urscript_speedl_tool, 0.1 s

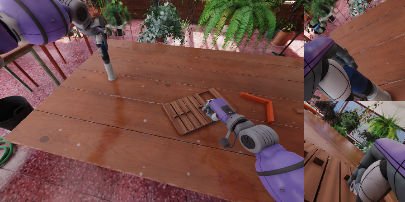R 243 449 323, -15 84 52, -24 -54 80, 0, tips 21 44 81, 17 47 124, 7 44 75, -10 40 66. L -242 301 580, 1 100 -1, 4 -1 -100, 51, tips 15 -15 124, 21 -81 125, 4 -82 125, -12 -82 122. Base. Head 13 50. Camera 476, 0 77 64, 100 0 0

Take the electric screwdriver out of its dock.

speedl(in_tool([0.000, 0.000, 0.000, 0.00, 0.00, 0.00]), a=5) # right
rq_move(255) # right
set_thumb([0.000, 0.000, 0.000]) # right
set_index([0.000, 0.000, 0.000]) # right
set_middle([0.000, 0.000, 0.000]) # right
set_ring([0.000, 0.000, 0.000]) # right
speedl(in_tool([-0.001, 0.001, 0.076, 0.00, 0.00, 0.00]), a=5) # left
rq_move(160) # left
set_thumb([-0.004, 0.051, 0.005]) # left
set_index([0.000, -0.021, 0.000]) # left
set_middle([0.000, 0.000, 0.000]) # left
set_ring([0.000, 0.000, 0.000]) # left
set_base([0.000, 0.000, 0.00])
set_head([0.00, 0.00])
